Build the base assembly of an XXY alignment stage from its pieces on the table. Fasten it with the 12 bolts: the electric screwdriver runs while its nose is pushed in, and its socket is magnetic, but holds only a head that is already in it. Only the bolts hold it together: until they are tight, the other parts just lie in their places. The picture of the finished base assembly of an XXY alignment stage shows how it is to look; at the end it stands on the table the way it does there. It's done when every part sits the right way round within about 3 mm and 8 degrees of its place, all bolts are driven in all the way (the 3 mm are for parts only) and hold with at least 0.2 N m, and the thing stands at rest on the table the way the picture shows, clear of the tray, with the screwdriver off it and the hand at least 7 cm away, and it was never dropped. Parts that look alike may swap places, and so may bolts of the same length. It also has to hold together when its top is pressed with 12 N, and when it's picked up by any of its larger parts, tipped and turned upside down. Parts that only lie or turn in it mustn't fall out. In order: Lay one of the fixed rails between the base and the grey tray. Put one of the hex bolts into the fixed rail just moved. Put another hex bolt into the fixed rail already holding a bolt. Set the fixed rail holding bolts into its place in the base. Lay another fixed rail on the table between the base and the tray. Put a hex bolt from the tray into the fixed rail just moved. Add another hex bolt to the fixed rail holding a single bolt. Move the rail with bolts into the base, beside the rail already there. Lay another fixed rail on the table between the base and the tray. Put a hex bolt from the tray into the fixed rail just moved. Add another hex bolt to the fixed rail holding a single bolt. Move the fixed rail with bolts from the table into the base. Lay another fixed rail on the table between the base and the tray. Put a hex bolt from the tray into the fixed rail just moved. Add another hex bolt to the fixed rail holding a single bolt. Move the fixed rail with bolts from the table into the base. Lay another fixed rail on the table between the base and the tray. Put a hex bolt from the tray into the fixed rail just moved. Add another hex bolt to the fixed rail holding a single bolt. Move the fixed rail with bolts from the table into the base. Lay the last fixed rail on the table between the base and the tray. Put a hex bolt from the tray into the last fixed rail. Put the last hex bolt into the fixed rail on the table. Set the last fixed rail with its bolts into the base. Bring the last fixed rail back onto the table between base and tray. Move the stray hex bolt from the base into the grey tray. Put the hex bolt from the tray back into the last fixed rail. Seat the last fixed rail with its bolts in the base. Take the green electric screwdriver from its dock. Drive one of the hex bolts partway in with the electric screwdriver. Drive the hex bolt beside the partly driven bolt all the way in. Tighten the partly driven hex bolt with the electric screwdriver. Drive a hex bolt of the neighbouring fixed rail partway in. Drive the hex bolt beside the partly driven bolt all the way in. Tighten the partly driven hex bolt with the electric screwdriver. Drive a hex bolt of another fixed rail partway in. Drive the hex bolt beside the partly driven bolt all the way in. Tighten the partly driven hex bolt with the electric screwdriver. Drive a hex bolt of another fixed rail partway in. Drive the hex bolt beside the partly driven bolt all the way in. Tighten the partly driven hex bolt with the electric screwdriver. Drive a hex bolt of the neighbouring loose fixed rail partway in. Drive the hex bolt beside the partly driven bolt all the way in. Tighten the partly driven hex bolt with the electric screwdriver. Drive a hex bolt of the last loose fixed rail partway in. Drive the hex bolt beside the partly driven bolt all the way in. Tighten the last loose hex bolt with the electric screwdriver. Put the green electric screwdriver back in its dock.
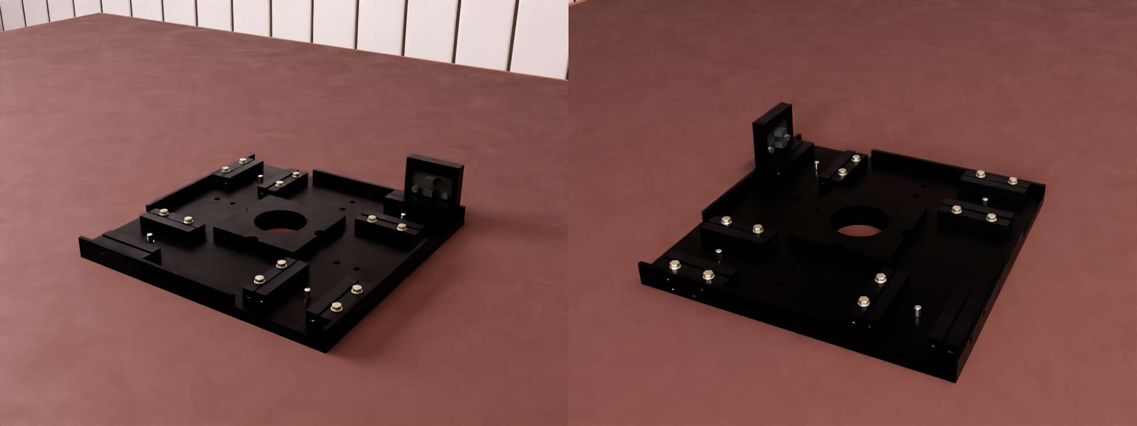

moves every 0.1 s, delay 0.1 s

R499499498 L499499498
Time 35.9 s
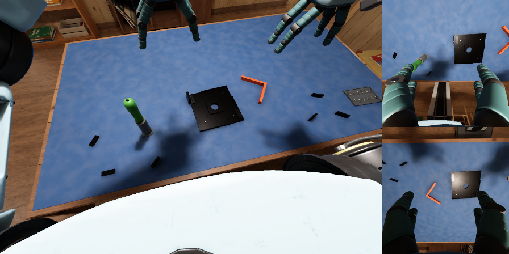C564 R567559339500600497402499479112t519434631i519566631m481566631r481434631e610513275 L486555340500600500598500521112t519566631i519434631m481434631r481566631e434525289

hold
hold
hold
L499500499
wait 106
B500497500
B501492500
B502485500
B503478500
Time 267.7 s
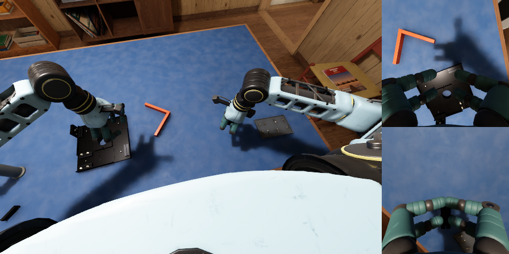C563 R536628322487599505534500594000t519495608i519505608m481512609r481489608e611571287 L440610307520598497487500401026t519521609i519479609m481479609r481521609e379566251

R453517502501477500500
R451519503501476501500
R451520502500477501500
R453520502501477501500
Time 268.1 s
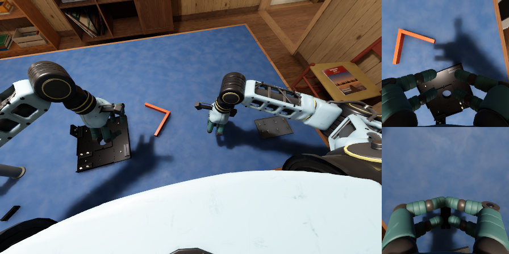C563 R520635323486599501508500600000t519495608i519505608m481512609r481489608e596583295 L440610307520598497487500401026t519521609i519479609m481479609r481521609e379566250

R457520501501479500500
R463519502501482500500
R471519501501486500500
R479518501501490501500
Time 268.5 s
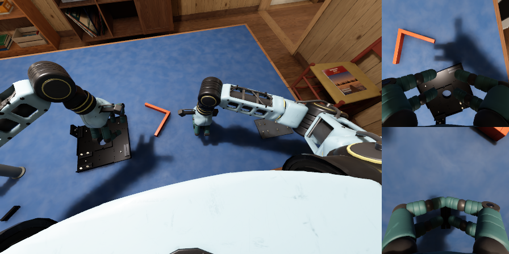C563 R506641324486599498486500599000t519495608i519505608m481512609r481489608e584588300 L440610307520598497487500401026t519521609i519479609m481479609r481521609e380566250

R487517501500494501500
R494516501
R498513500
R499510499
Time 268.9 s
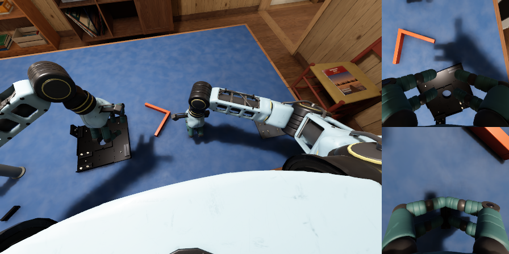C563 R502647324486599497479500598000t519495608i519505608m481512609r481489608e581590300 L440610307520598497487500401026t519521609i519479609m481479609r481521609e380566250

hold
R500503499
R500501499
hold
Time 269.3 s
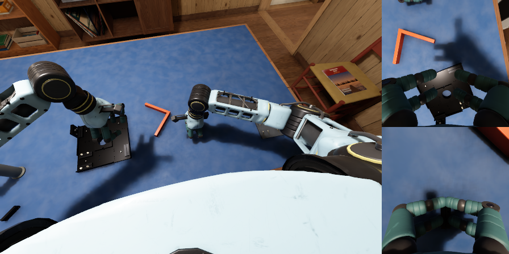C563 R501649324486599497479500598000t519495608i519505608m481512609r481489608e581591300 L440610307520598497487500401026t519521609i519479609m481479609r481521609e380566250

hold
hold
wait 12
Rt500504496i500493494m500491493r500509493
Rt500496499i500502498m500498496r500502497
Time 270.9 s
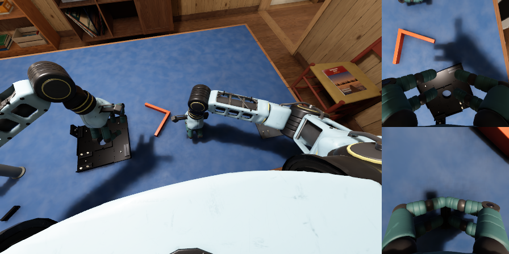C563 R501649324486599497479500598000t519495608i519505608m481512609r481489608e580591300 L440610307520598497487500401026t519521609i519479609m481479609r481521609e380566250

Rt500488501i500512501m500506500r500493500
R500500499501499500500t500487502i500515502m500509501r500490501
Rt500488502m500509502r500490502
Rr500494501
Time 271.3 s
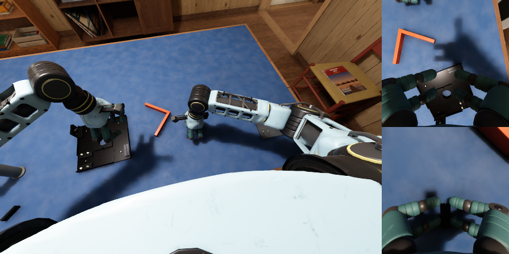C563 R501649324486599497479500598019t519482609i519518609m481519609r481481609e580591300 L440610307520598497487500401026t519521609i519479609m481479609r481521609e380566250

R500498500500500500500m500502500
R501496500
R501491500
R502486500
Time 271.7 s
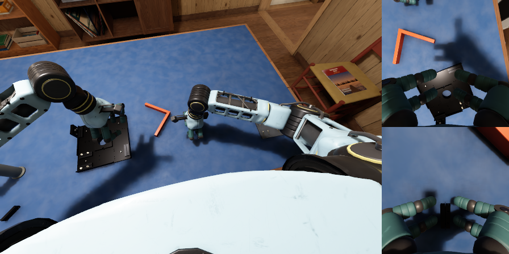C563 R501648324486599497479500598025t519479609i519520609m481521609r481479609e580591300 L440610307520598497487500401026t519521609i519479609m481479609r481521609e380566250

R506479500500502500500
R513474500500506501500e514489503
R524472500500511501500t500505500i500495500m500495500r500510500
R537474500500517501500
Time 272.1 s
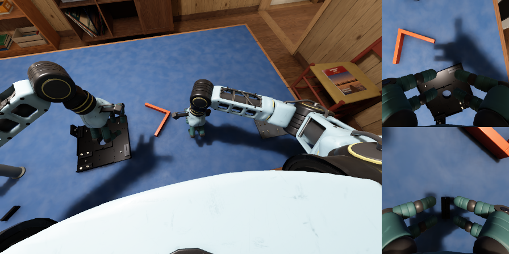C563 R504641325485599498483499599024t519480609i519520609m481520609r481480609e584588300 L440610307520598497487500401026t519521609i519479609m481479609r481521609e380566250

R548479501499522501500t500505500i500495500m500495500r500505500
R557486502499526501500t500505500i500495500m500495500r500504500
R563492502500529501500t500505500i500495500m500495500
R567498501500530501500t500501499i500499499m500499499r500502499
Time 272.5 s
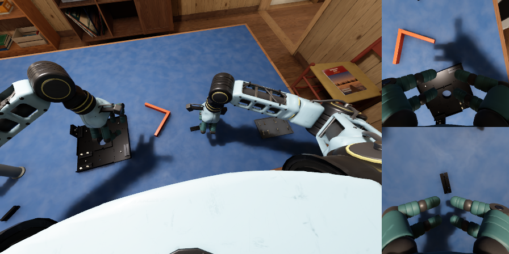C563 R521635325483599502509499600011t519487609i519514609m481514609r481487609e599582294 L440610307520598497487500401026t519521609i519479609m481479609r481521609e380566250

R569501501500531501500t500503498i500495497m500495497r500506497
R568502501500531501500t500506496i500491494m500491494r500510494
R568502501500531501500t500508495i500489493m500489493r500511493
R568501501500531501500m500492495
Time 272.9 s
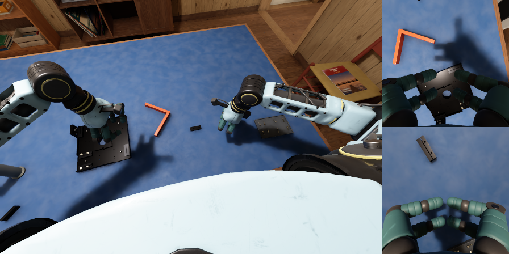C563 R539636326483598507537500593001t519491607i519508606m481508605r481494606e611573285 L440610307520598497487500401026t519521609i519479609m481479609r481521609e379566250

R568502501501531501500t500497503i500505504m500504504r500494504
R567502502501531501500t500496504i500506505
R567503502501531500500
R568502502501531500500
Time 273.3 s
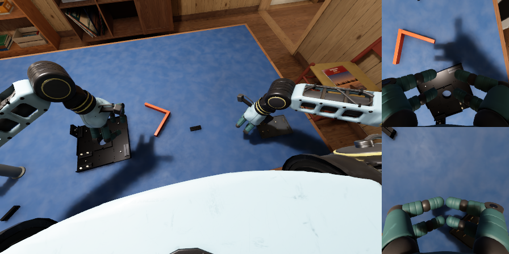C563 R563637326485598514569500572004t519489609i519510608m481510608r481490608e622549274 L440610307520598497487500401026t519521609i519479609m481479609r481521609e379566251

R569502501501531500500
R570502500502531501500
R569501500502531501500e499463484
R569501501502531500500
